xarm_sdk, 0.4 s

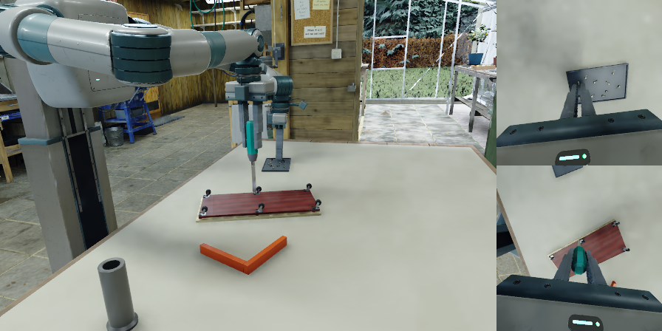R 573 -13 921, 1 -1 -100, 96 -28 1, 28. L 556 338 783, -5 -1 -100, 18 -98 0, 8. Base. Camera 882 -897 1156, -33 89 -30, 94 33 -5
right.set_servo_cartesian([573.1, -13.1, 921.4, 179.5, 0.5, 73.9])
right.set_gripper_position(186)
left.set_servo_cartesian([555.9, 338.3, 783.2, -180.0, 2.9, 10.6])
left.set_gripper_position(52)
base.move(0.0, 0.0, 0.0)

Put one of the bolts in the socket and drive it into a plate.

right.set_servo_cartesian([574.9, -12.1, 920.6, 180.0, 0.2, 73.9])
right.set_gripper_position(1)
left.set_servo_cartesian([555.7, 338.6, 776.3, -180.0, 2.9, 10.6])
left.set_gripper_position(59)
base.move(0.0, 0.1, 0.0)
